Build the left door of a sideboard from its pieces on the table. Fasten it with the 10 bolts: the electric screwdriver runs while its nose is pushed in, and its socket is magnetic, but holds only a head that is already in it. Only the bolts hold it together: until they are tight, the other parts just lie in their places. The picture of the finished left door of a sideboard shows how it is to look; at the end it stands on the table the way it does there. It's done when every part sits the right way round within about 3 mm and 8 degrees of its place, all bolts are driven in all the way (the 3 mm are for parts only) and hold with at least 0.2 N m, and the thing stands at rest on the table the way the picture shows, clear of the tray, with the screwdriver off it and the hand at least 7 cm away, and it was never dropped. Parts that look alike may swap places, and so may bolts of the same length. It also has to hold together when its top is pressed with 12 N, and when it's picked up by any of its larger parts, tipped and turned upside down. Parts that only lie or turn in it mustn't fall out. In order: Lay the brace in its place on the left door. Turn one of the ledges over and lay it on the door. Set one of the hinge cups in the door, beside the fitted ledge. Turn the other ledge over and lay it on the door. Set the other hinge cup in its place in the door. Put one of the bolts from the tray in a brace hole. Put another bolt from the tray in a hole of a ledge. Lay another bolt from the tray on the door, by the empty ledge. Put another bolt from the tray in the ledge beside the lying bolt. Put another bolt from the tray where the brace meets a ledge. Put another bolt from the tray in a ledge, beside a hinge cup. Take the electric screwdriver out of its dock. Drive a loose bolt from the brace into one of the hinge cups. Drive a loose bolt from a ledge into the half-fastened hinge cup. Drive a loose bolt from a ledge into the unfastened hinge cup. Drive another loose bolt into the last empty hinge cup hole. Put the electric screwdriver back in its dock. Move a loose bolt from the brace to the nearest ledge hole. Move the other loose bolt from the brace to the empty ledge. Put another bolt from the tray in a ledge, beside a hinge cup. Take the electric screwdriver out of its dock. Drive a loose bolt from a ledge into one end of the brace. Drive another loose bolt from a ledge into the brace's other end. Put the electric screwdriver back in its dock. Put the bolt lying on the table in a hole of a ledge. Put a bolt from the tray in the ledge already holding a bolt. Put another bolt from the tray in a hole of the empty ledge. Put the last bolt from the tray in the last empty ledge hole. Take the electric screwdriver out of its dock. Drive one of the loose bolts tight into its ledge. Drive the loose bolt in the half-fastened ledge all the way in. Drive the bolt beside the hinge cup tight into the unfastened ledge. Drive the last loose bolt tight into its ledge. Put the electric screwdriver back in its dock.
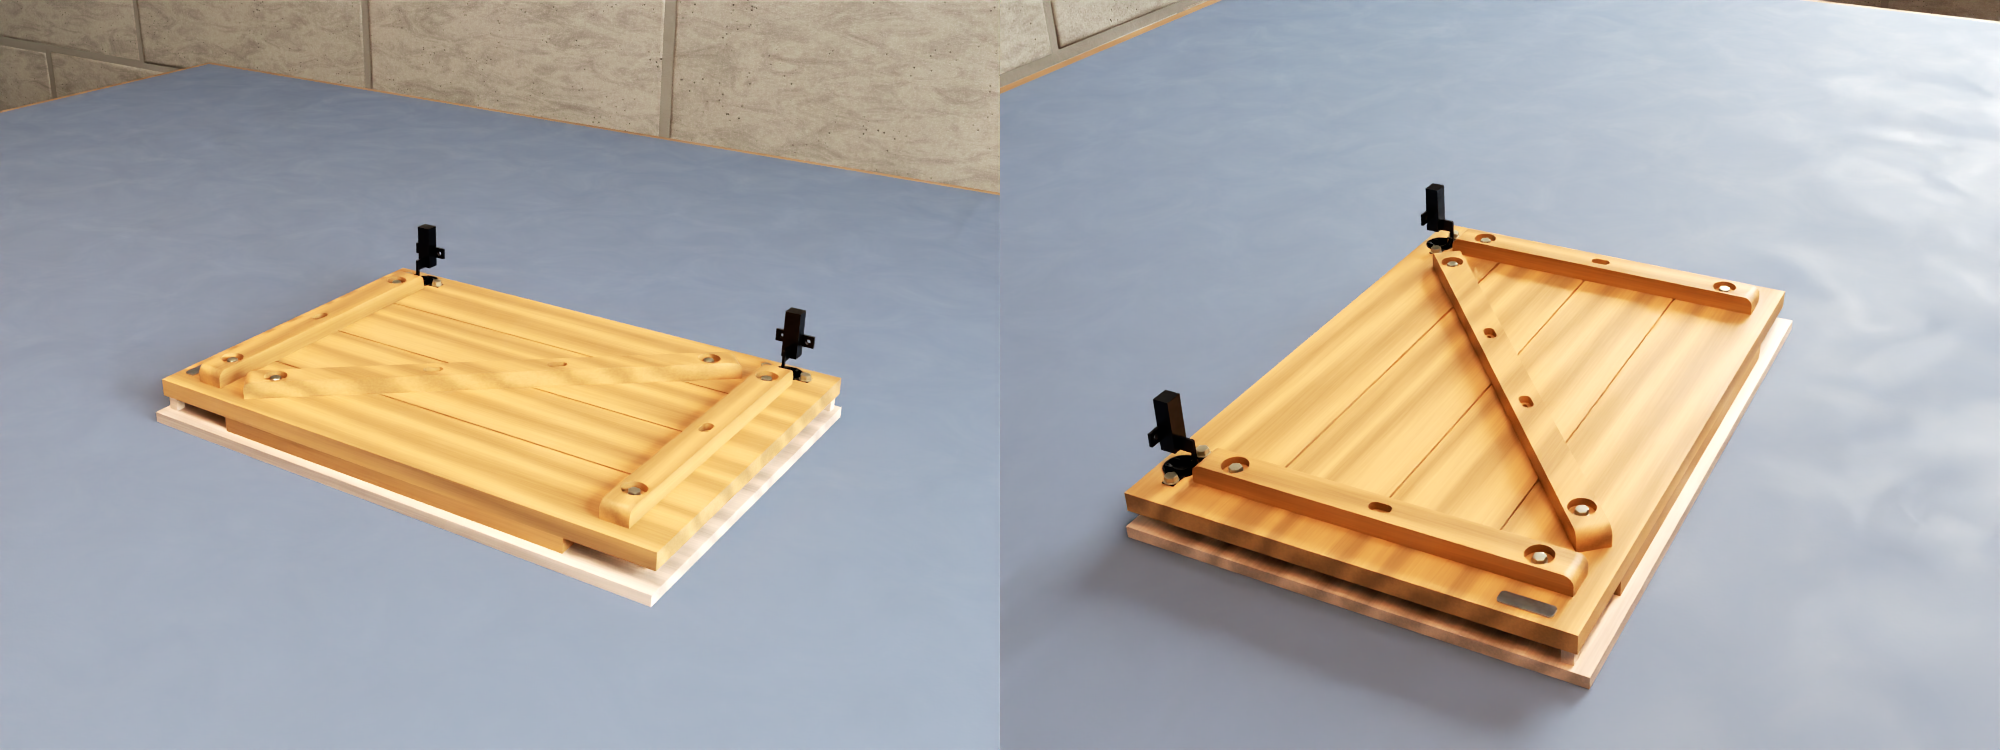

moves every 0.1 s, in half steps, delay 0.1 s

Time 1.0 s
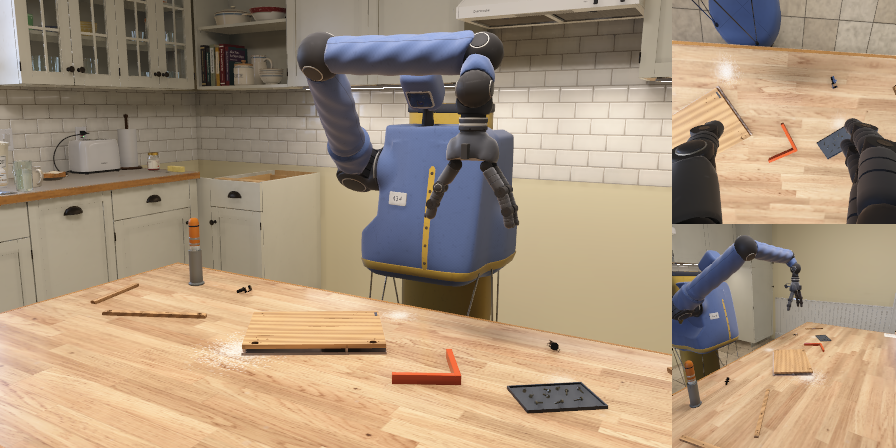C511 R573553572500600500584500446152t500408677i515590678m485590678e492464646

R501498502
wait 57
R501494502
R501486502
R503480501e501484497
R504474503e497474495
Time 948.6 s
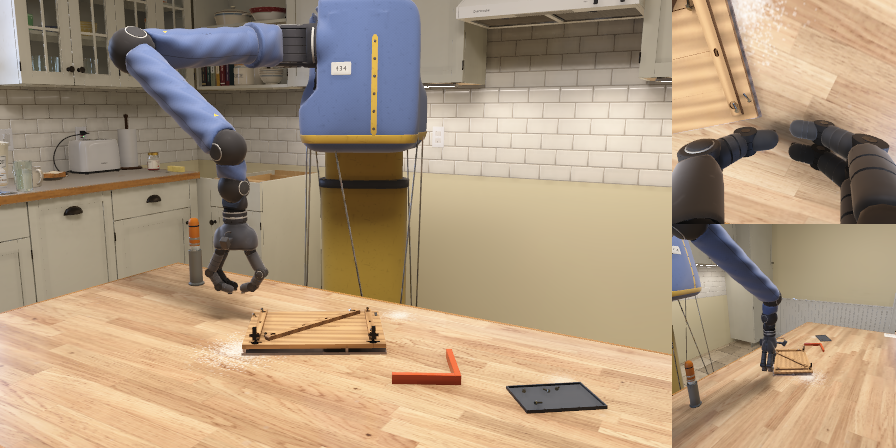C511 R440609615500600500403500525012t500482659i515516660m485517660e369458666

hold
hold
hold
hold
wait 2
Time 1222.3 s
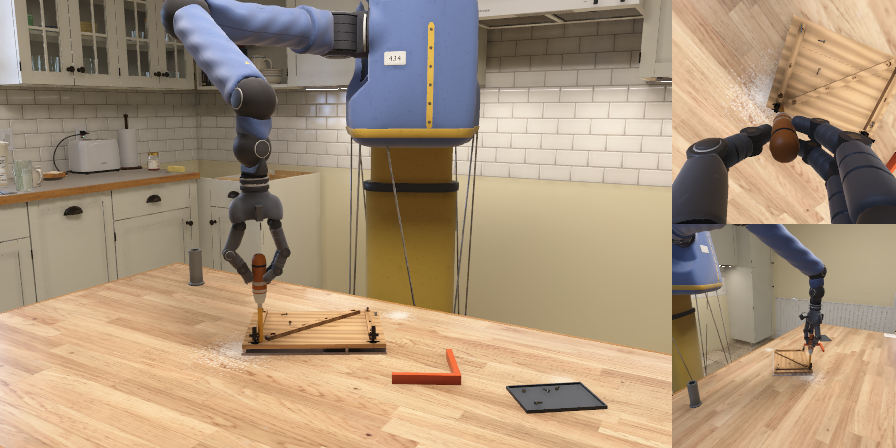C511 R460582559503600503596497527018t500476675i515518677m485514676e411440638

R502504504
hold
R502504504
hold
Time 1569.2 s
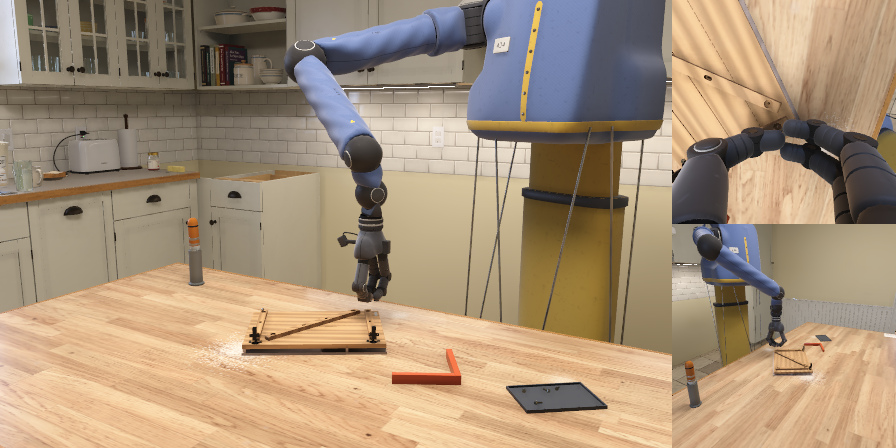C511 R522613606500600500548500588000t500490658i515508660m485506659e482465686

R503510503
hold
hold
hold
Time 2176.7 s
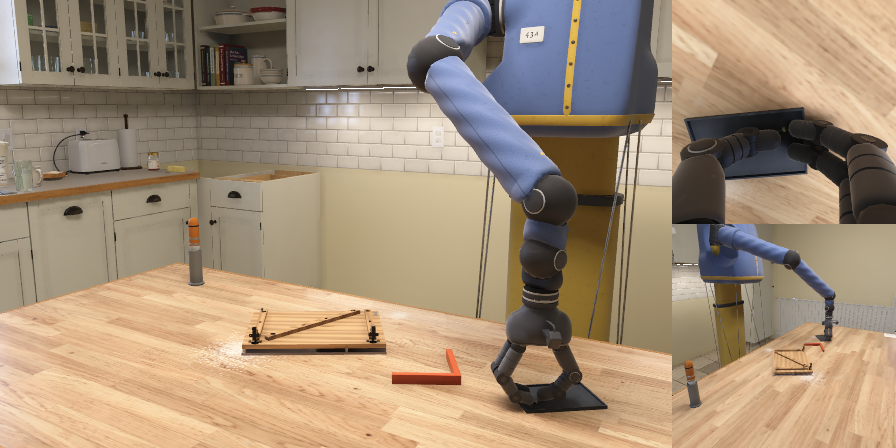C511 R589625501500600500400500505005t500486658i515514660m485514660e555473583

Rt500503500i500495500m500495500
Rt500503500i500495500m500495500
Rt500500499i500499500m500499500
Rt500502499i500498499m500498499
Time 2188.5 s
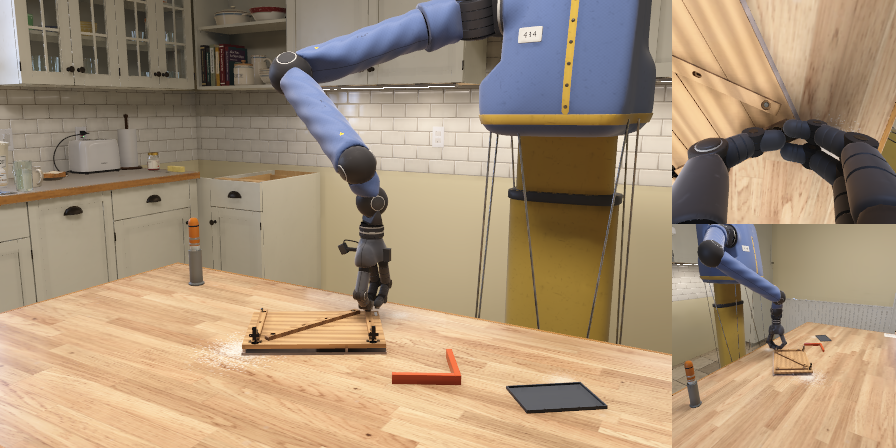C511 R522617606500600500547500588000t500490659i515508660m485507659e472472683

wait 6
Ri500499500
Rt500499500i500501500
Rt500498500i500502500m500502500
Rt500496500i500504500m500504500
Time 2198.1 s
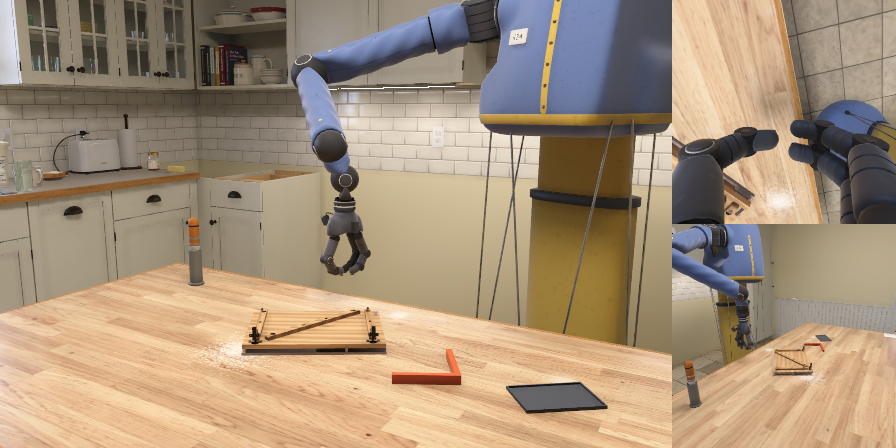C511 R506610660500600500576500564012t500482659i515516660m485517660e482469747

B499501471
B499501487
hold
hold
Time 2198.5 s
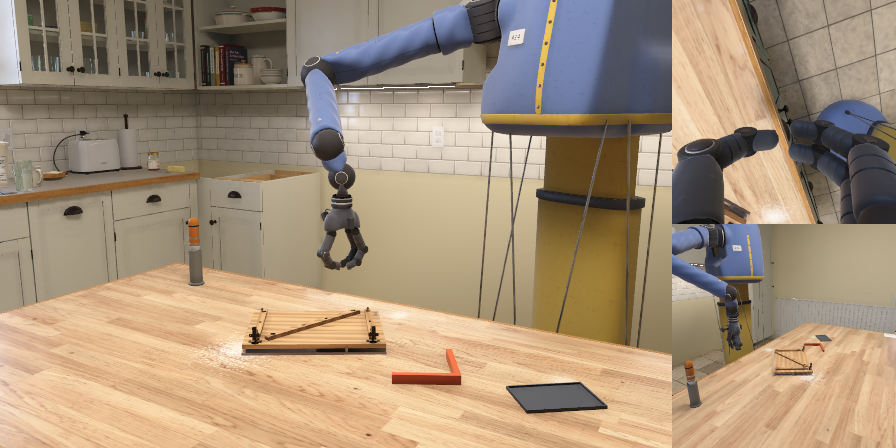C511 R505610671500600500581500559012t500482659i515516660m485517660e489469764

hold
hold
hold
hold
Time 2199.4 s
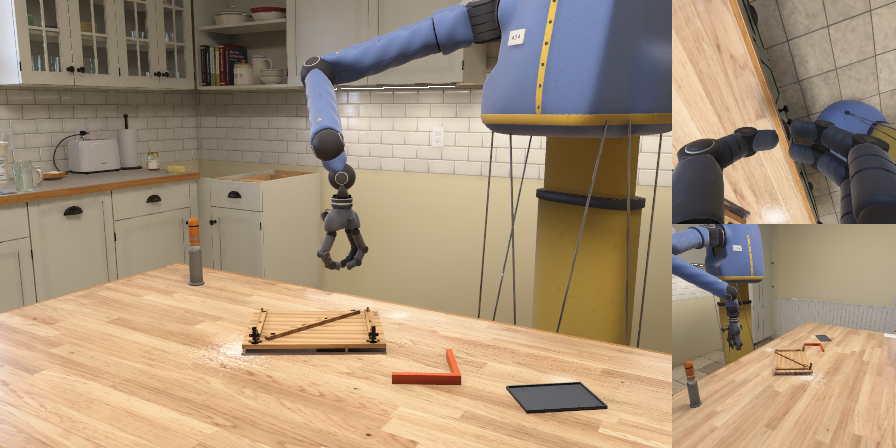C511 R505610671500600500581500559012t500482659i515516660m485517660e489469764

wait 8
R503494500
R501482498
R497468500
R483466502500504500500
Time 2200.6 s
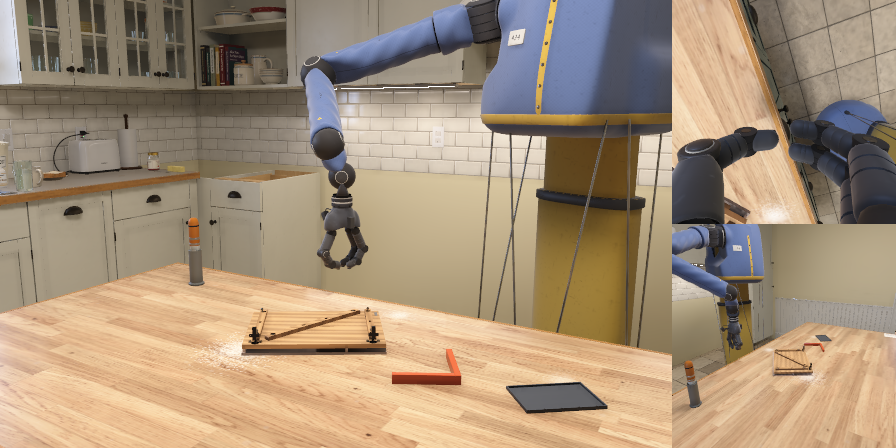C511 R505609671500600500581500559012t500482659i515516660m485517660e489468764

R469468504500510500500
R457472509500528500500
R447474512500548500500
R433470513500560500500
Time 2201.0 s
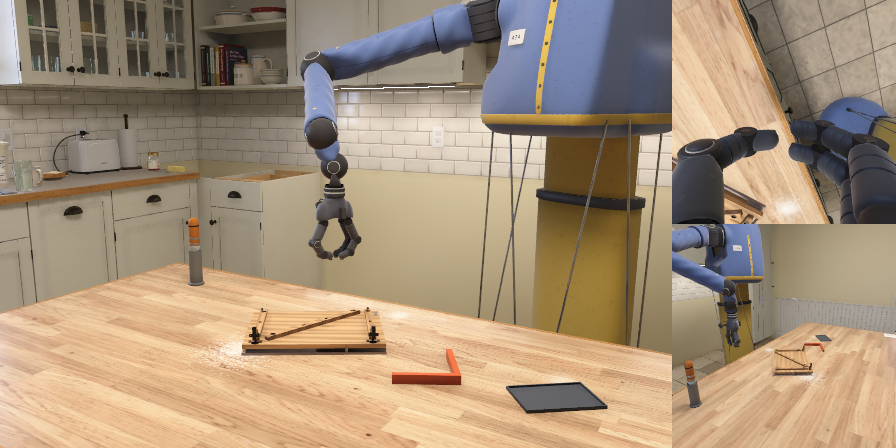C511 R498602672500600500587500550012t500482659i515516660m485517660e489464768

R423466513500564500500e501482518
R418464516502564501500
R415462517502564501500
R417462518500564500500
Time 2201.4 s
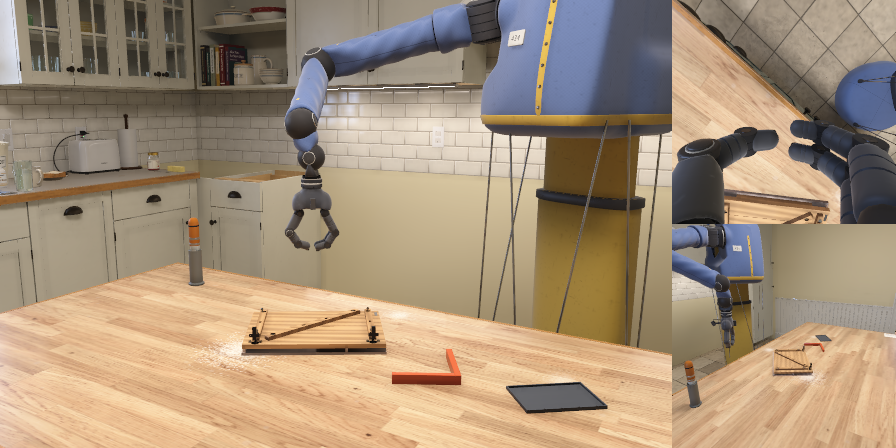C511 R481595676500600500600500504012t500482659i515516660m485517660e489461772

R412462517500566500500
R411466519502566501500e499486502
R411470519502564501500
R411470519502564501500
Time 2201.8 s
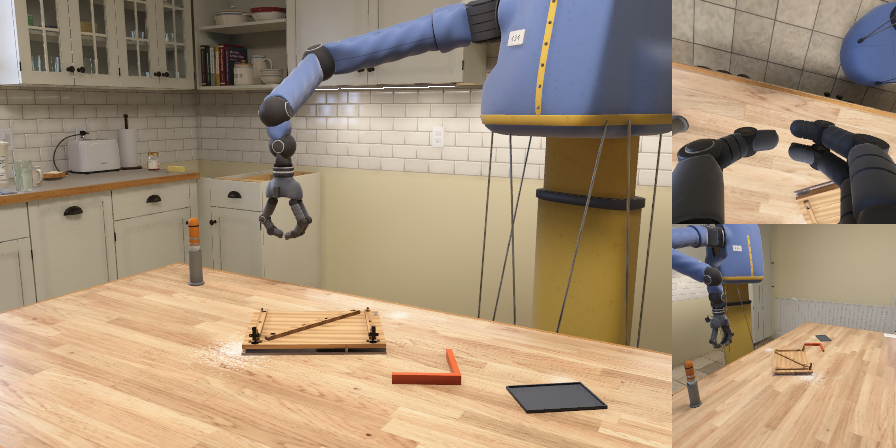C511 R464589680501600500592499461012t500482659i515516660m485517660e489458775

R414468518502564501500
R414464515500564503500
R414464515500564503500
R414464515500564503500e490494474
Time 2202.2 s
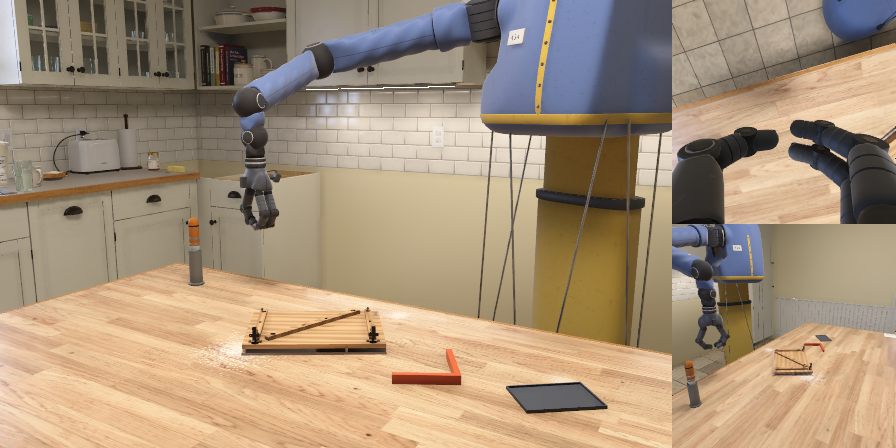C511 R441581685501600500557500418012t500482659i515516660m485517660e489456773

R412464517502564501500
R414466518500564500500
R413468520502564501500
R411466519502564501500
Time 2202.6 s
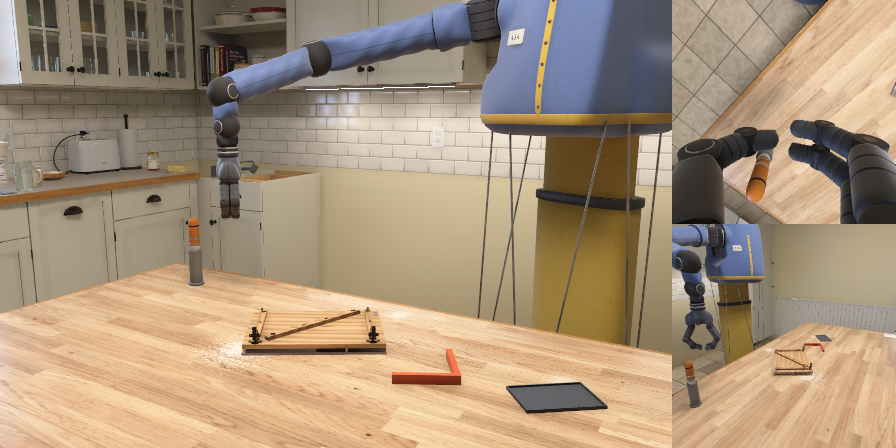C511 R421575689501600499510499401012t500482659i515516660m485517660e487455768

R414464515500562503500
R422468515502556504500
R437472511503548502500
R455478508502536501500
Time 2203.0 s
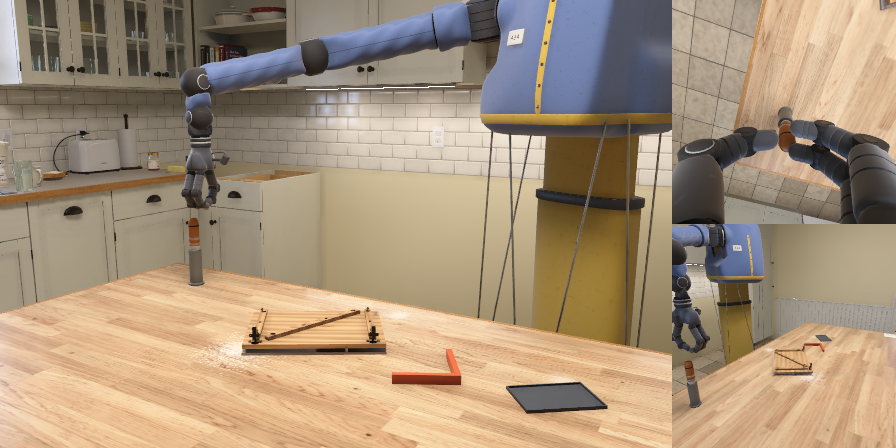C511 R402568693501600499464500407012t500482659i515516660m485517660e484454758

R469484506500524503500
R485490503500512503500
hold
hold
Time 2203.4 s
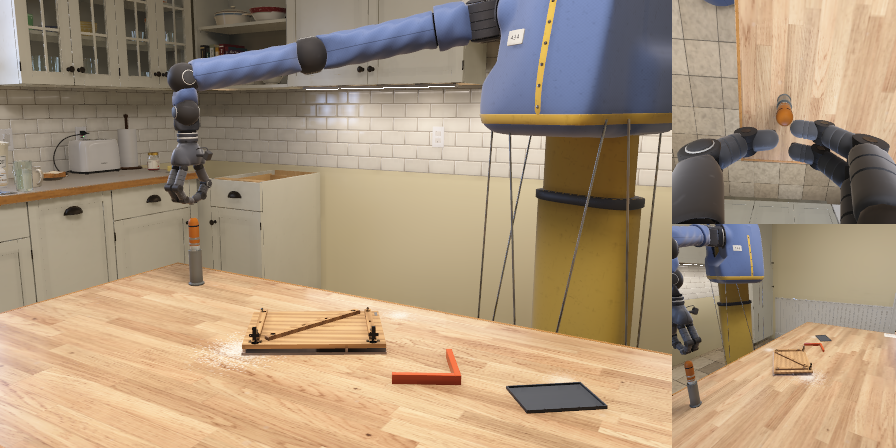C511 R394565694501600499446500416012t500482659i515516660m485517660e483454751

hold
hold
hold
hold
Rt500498502i500502502m500502502
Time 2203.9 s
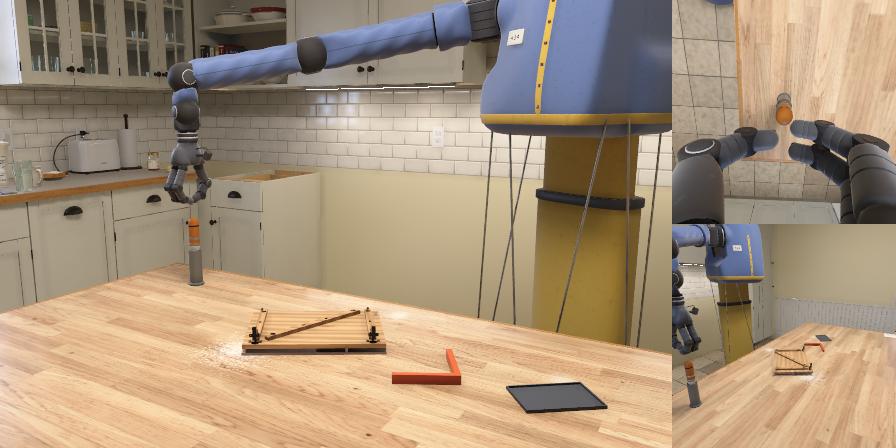C511 R394565694500600499446500416012t500482659i515516660m485517660e483454751

Rt500487511i500514511m500514511
Rt500462521i500540520m500540520
Rt500439517i500561517m500561517
Rt500442506i500558506m500557506
Rt500465498i500536498
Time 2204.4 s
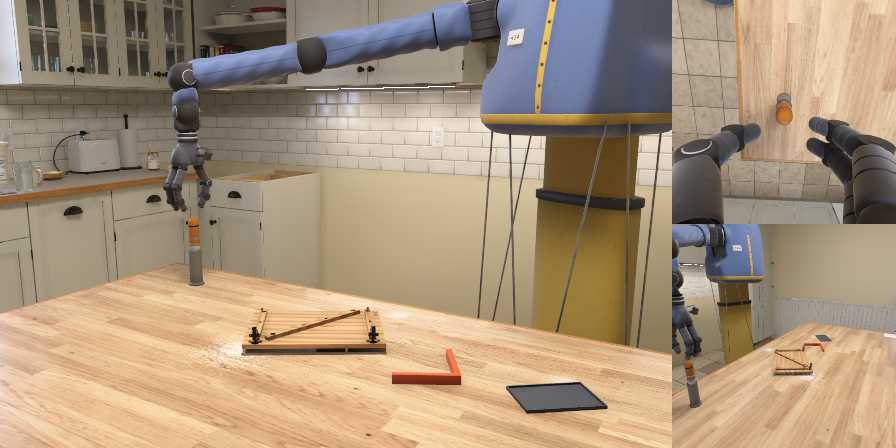C511 R394565694500600499446500416084t500447680i515553681m485553680e483454751

Rt500483496i500516496m500516496
hold
Rt500496499m500503500
Rt500499500i500501500
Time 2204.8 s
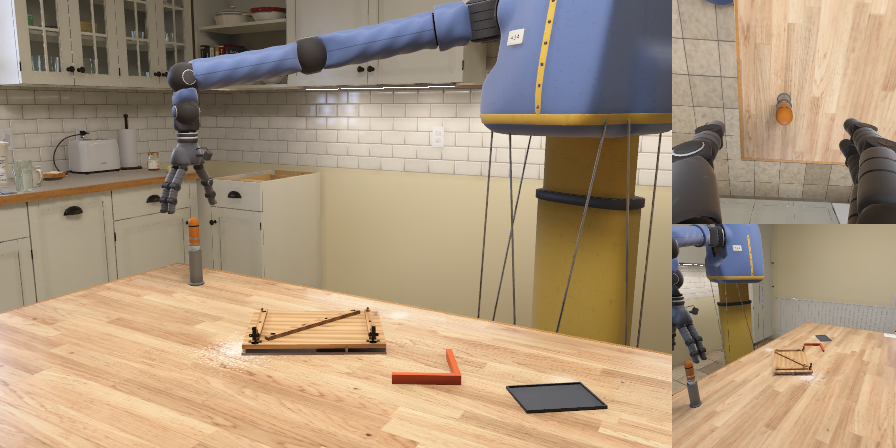C511 R394565694500600499446500416152t500409677i515589678m485589678e483454751

hold
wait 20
Rt500502500i500498500m500498500
R504504501t500510500i500490500m500490500
R506518499t500511500i500488500m500488500
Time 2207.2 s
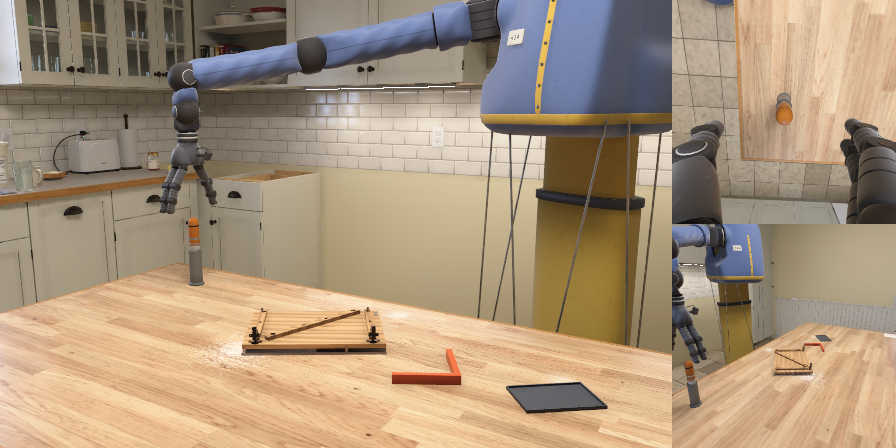C511 R394565694500600499446500416152t500410677i515589678m485589679e483454751

R505532497501500498500t500510499i500489499m500490499
R505538494500500497500t500508499i500489499m500490499
R506542492t500507500i500489500m500490500e500522459
R507542498t500506500i500488500m500489500
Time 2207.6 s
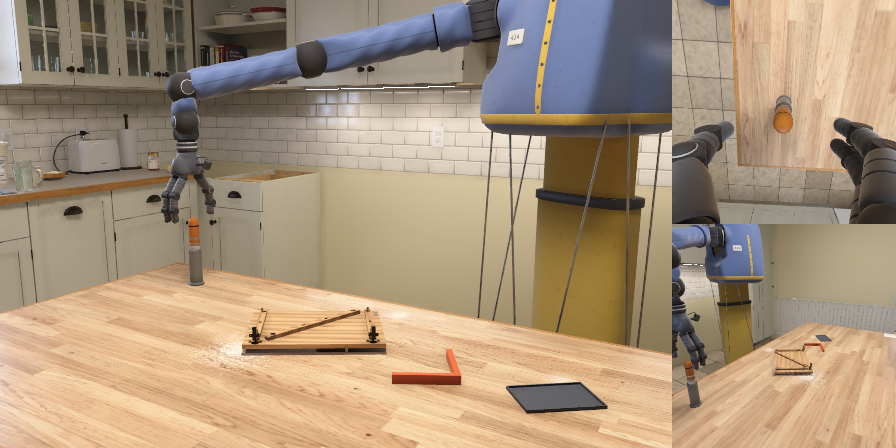C511 R394573694502600499446501416128t500423677i515573678m485574678e483457747

R504538498t500506500i500487500m500488500
R504538501t500507500i500488500m500489500
R506534499t500508500i500488500m500489500
R506530499t500508500i500487500m500488500
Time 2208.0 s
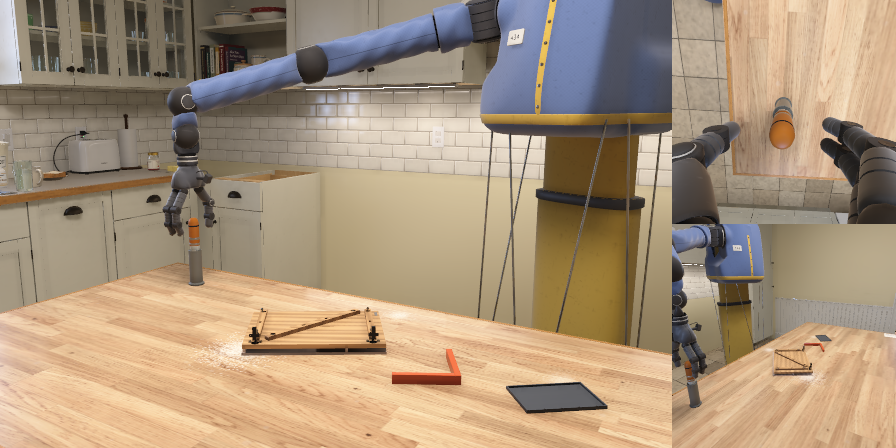C511 R394583693502600499446501416106t500431677i515558678m485560678e483461743

R506516499t500509500i500489500m500488500
R506504499t500509500i500495500m500495500
Rt500510500i500497500m500495500
R506496499t500510500m500496500
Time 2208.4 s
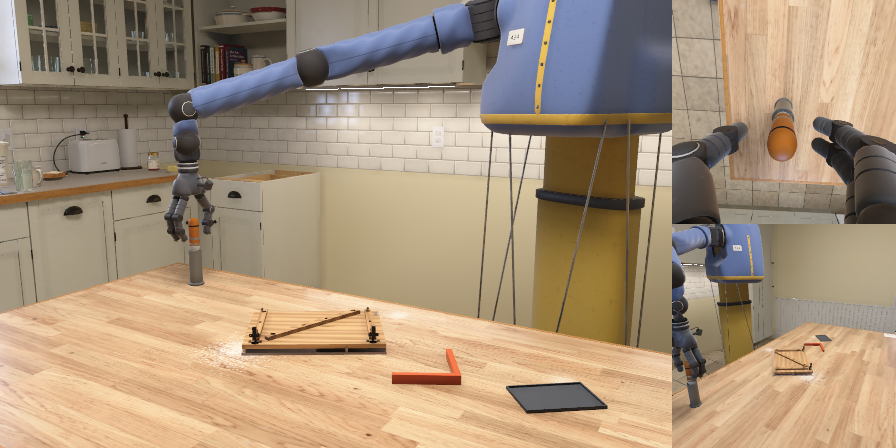C511 R394587693502600499446500416084t500442677i515547678m485549678e484464742

Rt500509500
Rt500503500i500495500m500495500
Rt500511499i500488499m500488499
Rt500517497i500481497m500483497
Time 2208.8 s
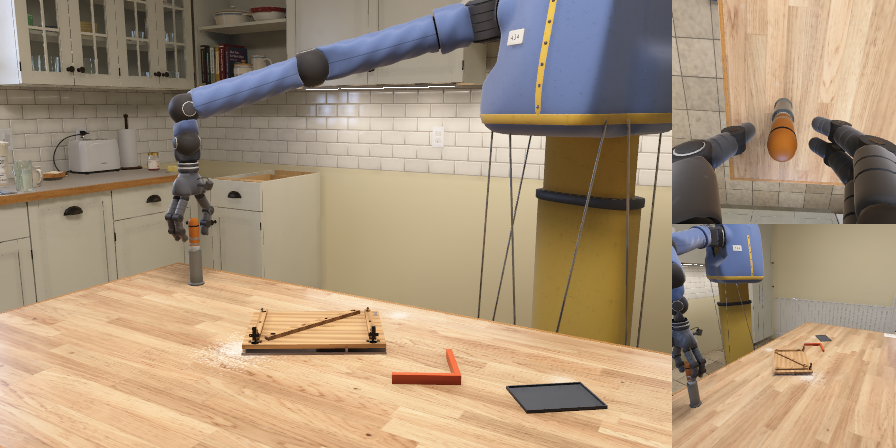C511 R394587693502600499446500416071t500451677i515544678m485544678e484464742

Rt500525494i500476495m500478495
Rt500524494i500477495m500478495
Rt500519495i500481496m500481496
Rt500515497i500485498m500485498
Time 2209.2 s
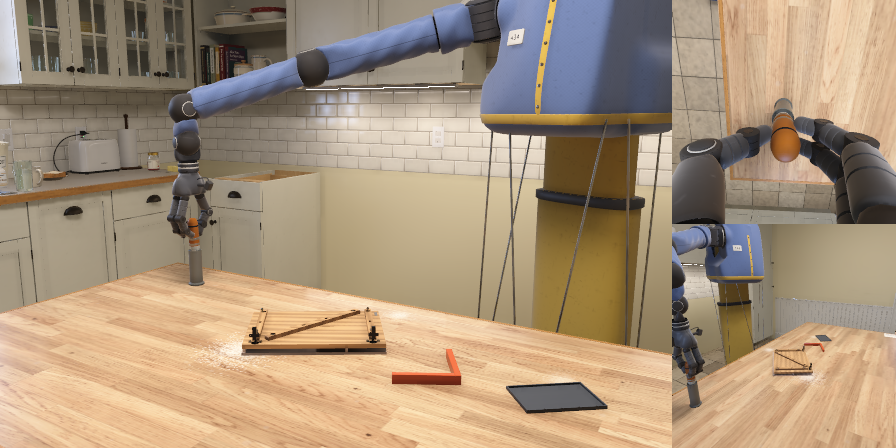C511 R394587693502600499446500416025t500474672i515521674m485523674e484464742

Rt500514496i500482496m500490498
Rt500516495i500481495m500490498
Rt500518494i500481494m500490497
Ri500481494
Rt500519493i500480493m500490497
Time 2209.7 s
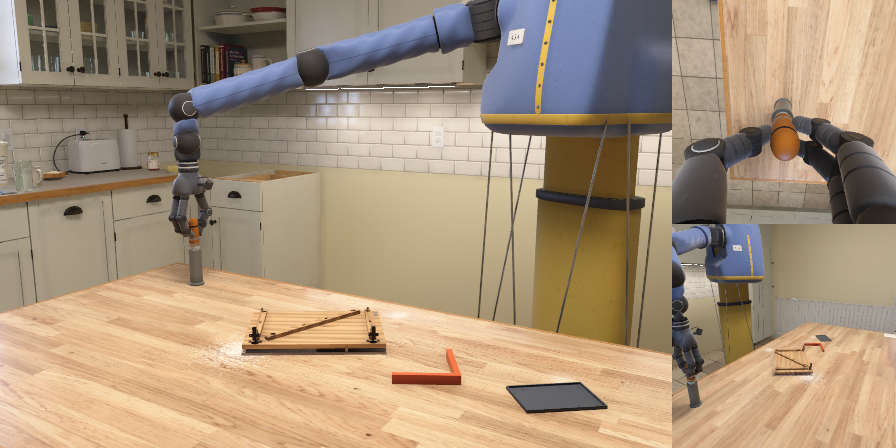C511 R394586693502600499446500416019t500476674i515519676m485514674e484464742

Rt500519493m500489497
Ri500479493
hold
hold
Rt500520492
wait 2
R504490501
R504474501
R504452501
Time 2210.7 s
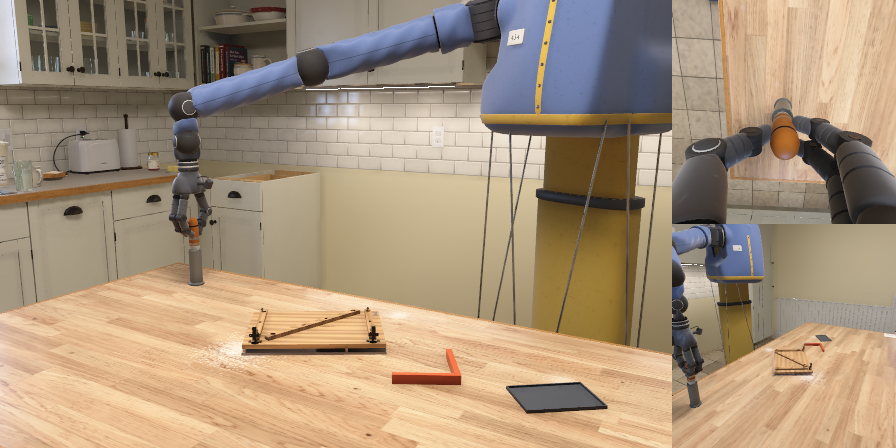C511 R394585693502600499446500416018t500476674i515519677m485514676e484464742

R503434500
R501424498
R502418497e489452491
R512424492e490442497
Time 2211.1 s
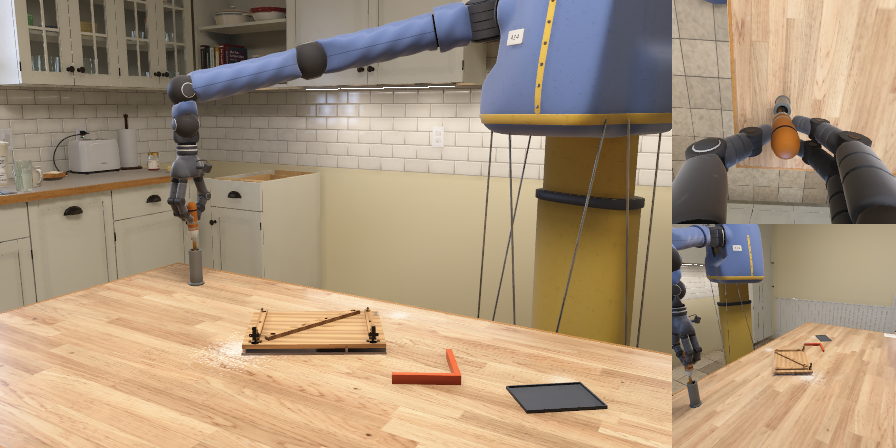C511 R394574693501600499446500416018t500476674i515519677m485514676e483458747

R523432477497504498500t500520493e492444504
R538456469488512496500i500479491e498462519
R548480472478520493500
R554498471472524490500i500478490
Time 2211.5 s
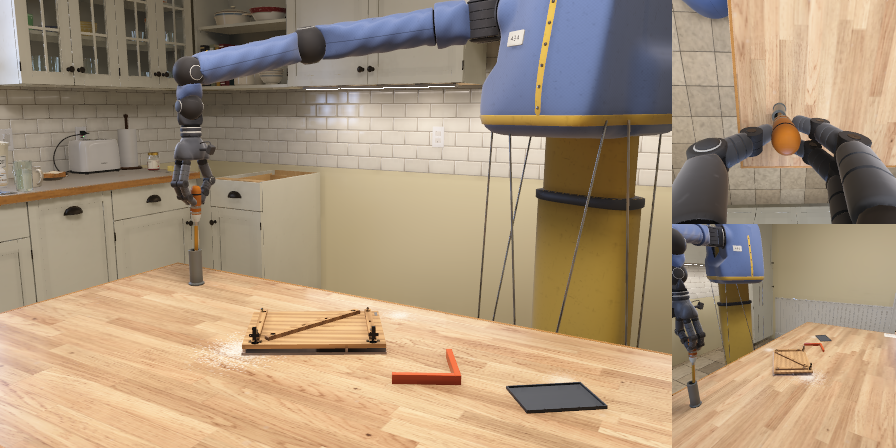C511 R398561689502600495442497418018t500476674i515519678m485514675e482446754

R556514468472524488500i500478491
R554516458473522486500e514536540
R554518451474522487500
R553518450474522487500
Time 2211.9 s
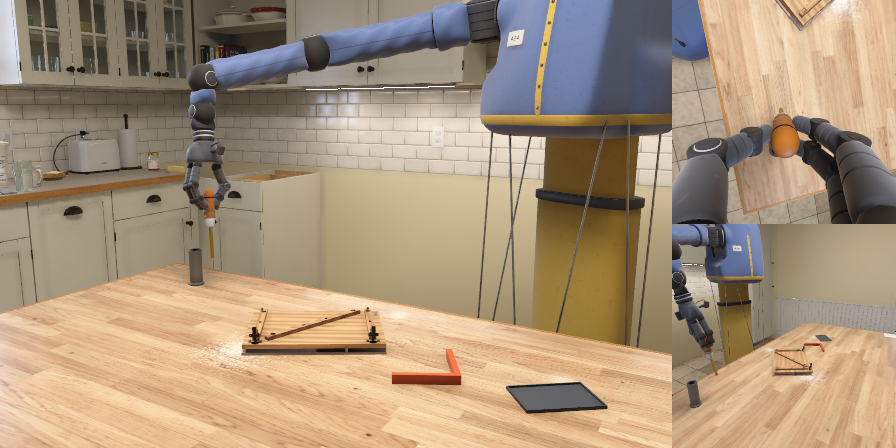C511 R411564679508596473427487433018t500476675i515519677m485513676e486451767

R555518454474522484500
R555522457474520484500
R554524458474520484500
R553526456475520483500
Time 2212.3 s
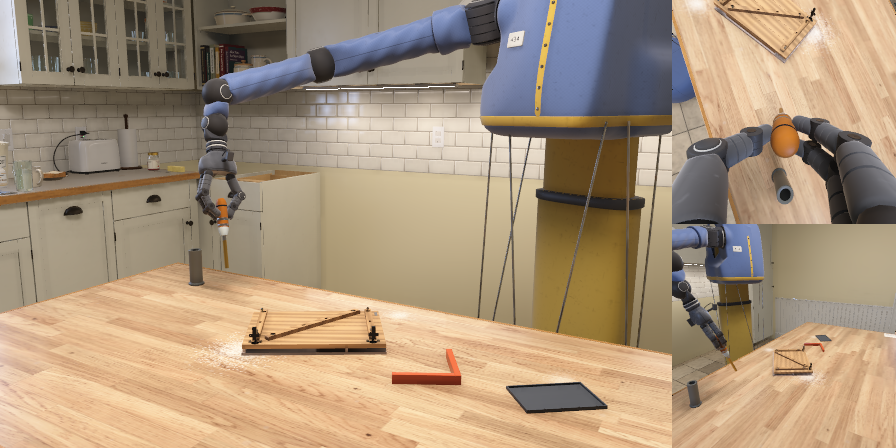C511 R422569669512589455416485448018t500476675i515519677m485513676e490460776

R555528454475518483500
R556532452475518480500m500491496
R557534454475518480500
R556536455475518480500
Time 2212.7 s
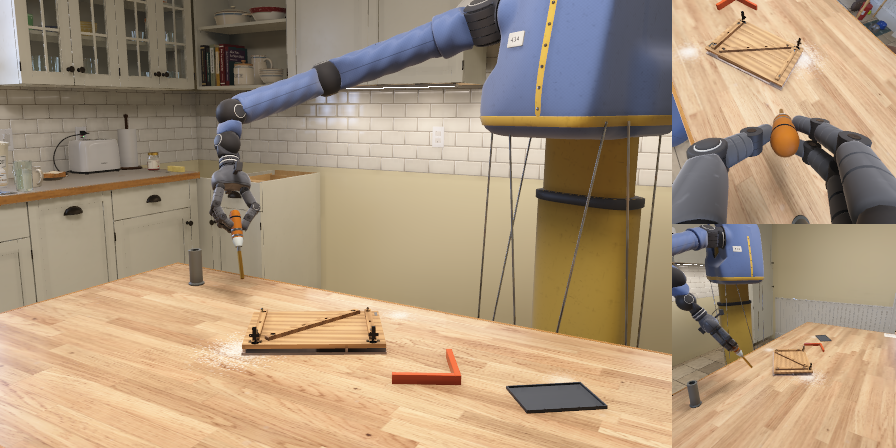C511 R434576658516578439408490463018t500476675i515519677m485513676e495471782

R551536461475518480500i500478490
R542532467479514481500
R530524475486510486500
R523518477491508493500
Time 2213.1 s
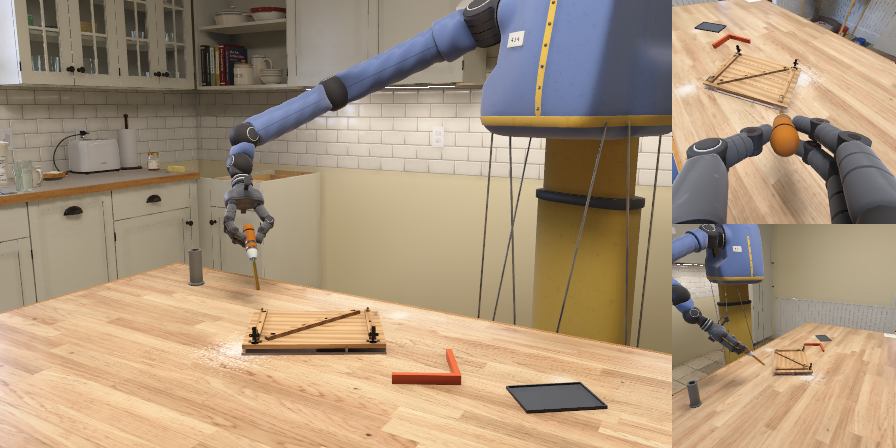C511 R443583649519565427403499474018t500476675i515519677m485513675e501483785

R522512476494504498500
R516510480
R510516487
R507516495
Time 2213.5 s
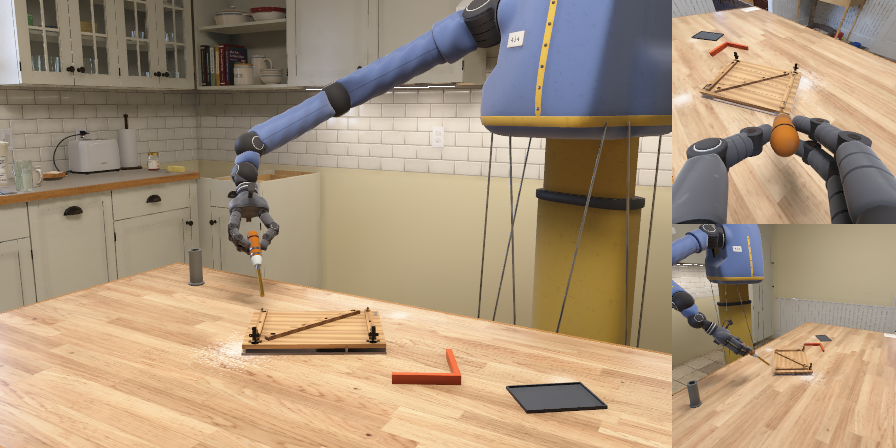C511 R447587645518563424403500477018t500476675i515519677m485513675e503488784

R504504498
hold
Ri500477490
Rm500492497
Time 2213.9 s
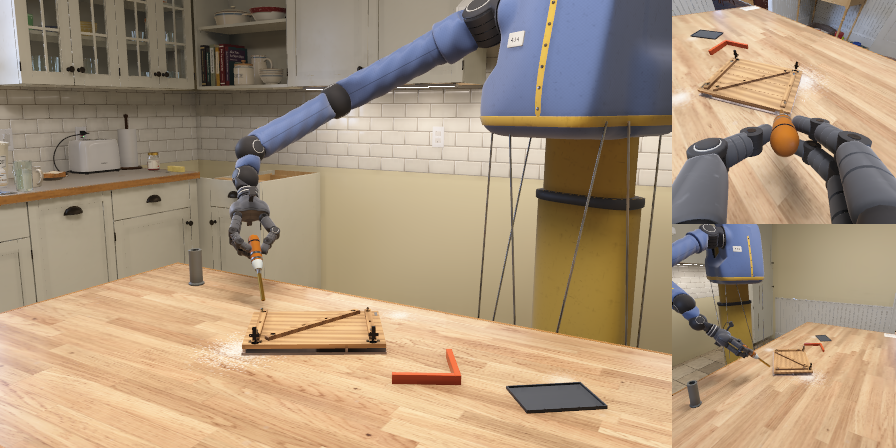C511 R447589644518562424403500477018t500476675i515519677m485513675e503490783

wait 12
Ri500477489
hold
hold
hold
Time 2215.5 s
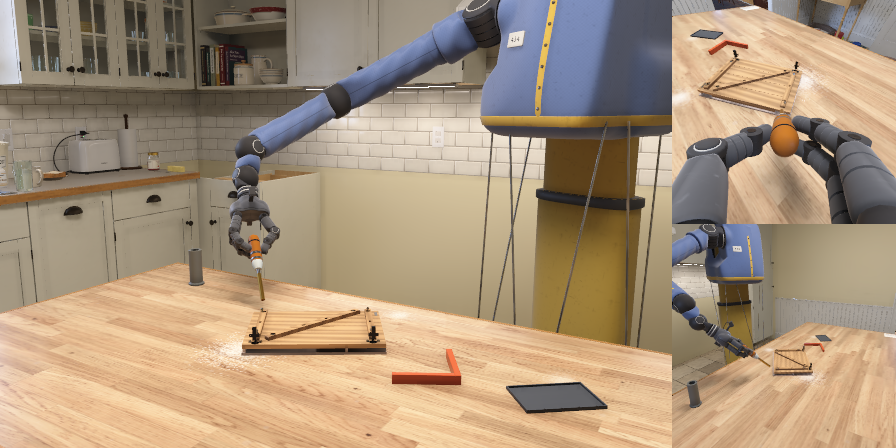C511 R447589644518562424403500477018t500476675i515519677m485513675e503490783

hold
hold
hold
hold
hold
hold
Rm500493498
hold
hold
Ri500476489
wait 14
Rt500519492
hold
hold
hold
hold
R502498494498504496500
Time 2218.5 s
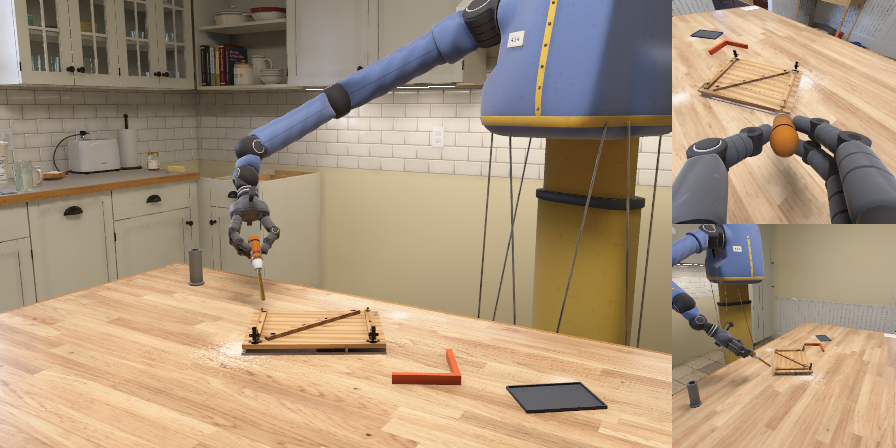C511 R447589644518562424403500477018t500475675i515519677m485513676e503490783

R504502488497510490500
R507506482497516485500
R507506478497522482500
R507506478498520483500i500476488
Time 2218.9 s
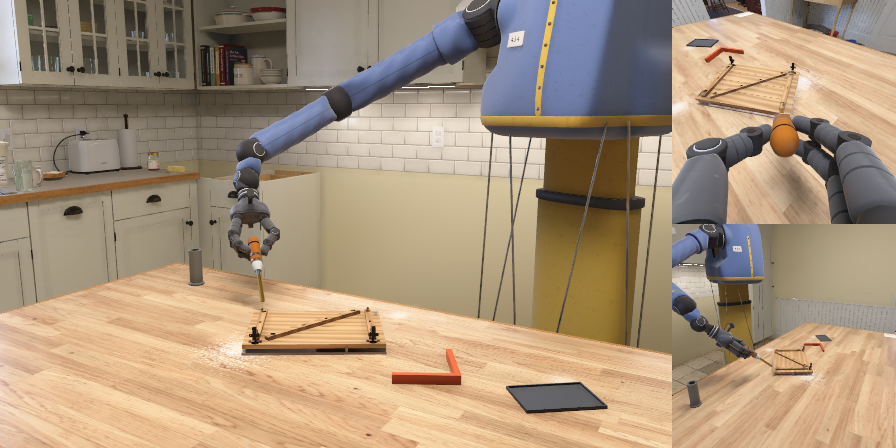C511 R447590642517560422402507484018t500475675i515519677m485513676e505493782

R505502484497514488500
R502498491498508493500
hold
hold
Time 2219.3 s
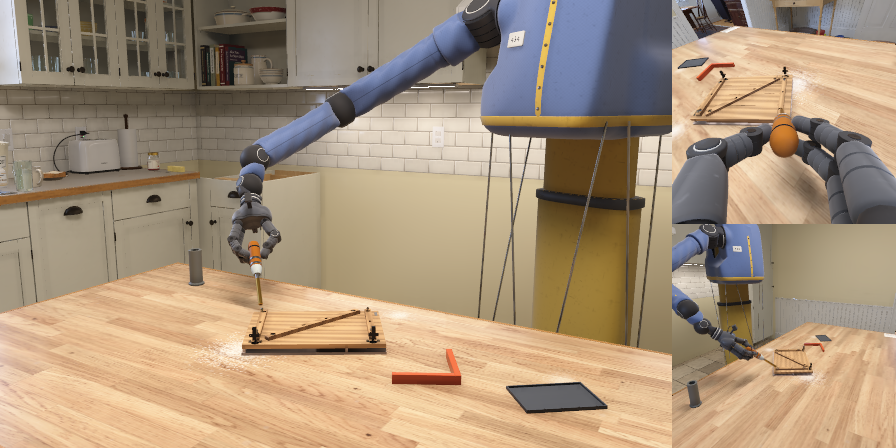C511 R448591638514558420401516494018t500475675i515519677m485513676e507497782

hold
hold
hold
hold
Rm500494498
hold
R503496500
hold
hold
hold
hold
hold
hold
hold
hold
hold
Ri500475488
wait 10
R506500499
R508502499
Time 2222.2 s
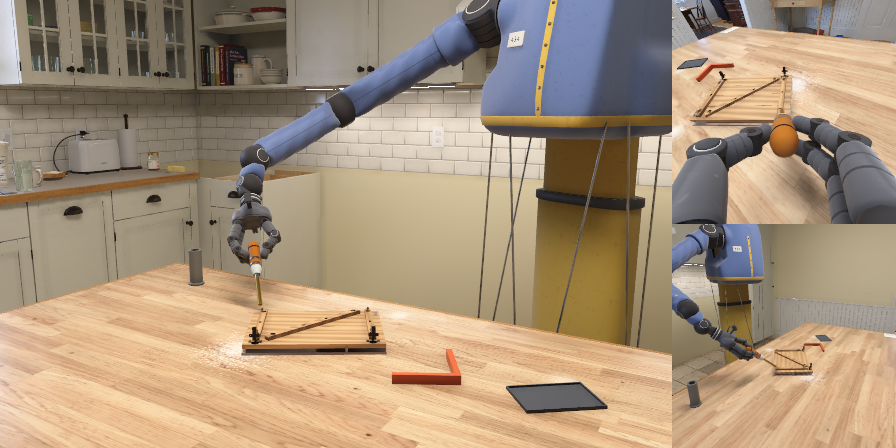C511 R447591638514558419401516495018t500475675i515519677m485513676e507497782

R508502499
hold
hold
hold
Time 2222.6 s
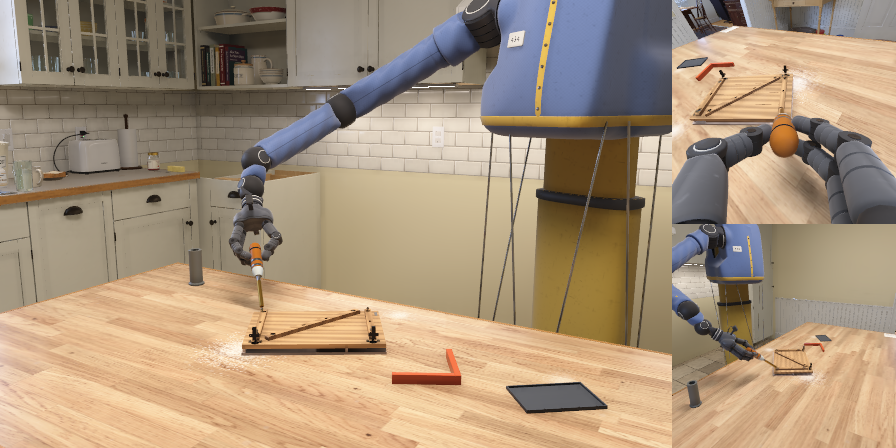C511 R448592638514558419401516495018t500475675i515519677m485513676e507498782

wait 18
Ri500475487
hold
Rm500495499
hold
hold
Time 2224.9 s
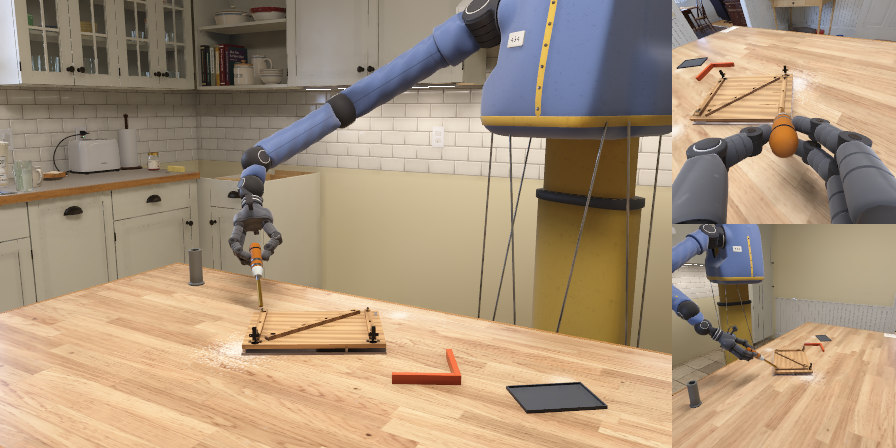C511 R448592638514558419401516495018t500475675i515519677m485513676e507498782

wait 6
R504496498m500494498
R505498497
R504498495
R504498495
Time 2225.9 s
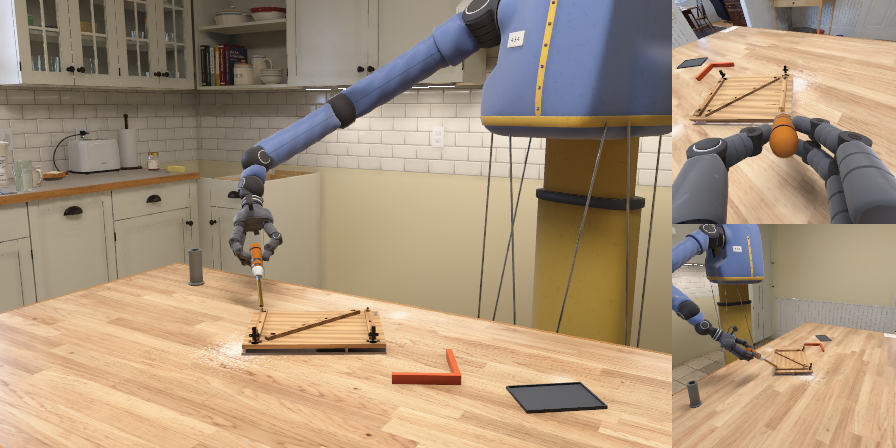C511 R449593638514558419402516495018t500475675i515519677m485513676e507498781

R504498495
R504500495
hold
R502498497
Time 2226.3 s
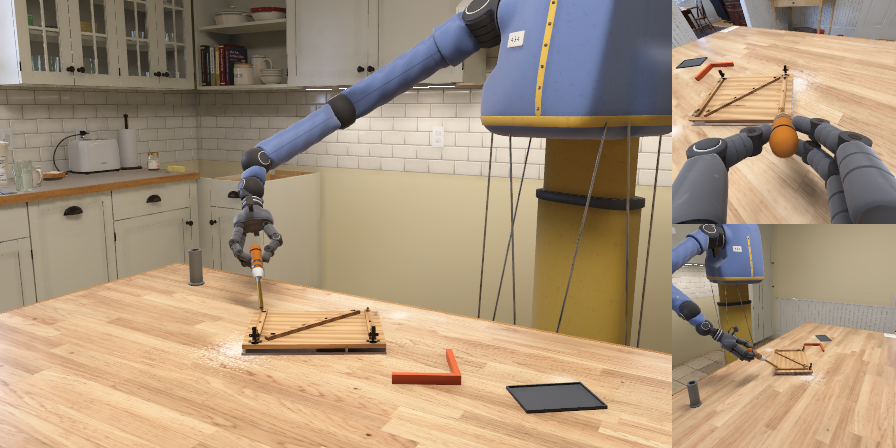C511 R449593637514558419402516495018t500475675i515519677m485513676e507499781

hold
R503496500t500519493
hold
hold
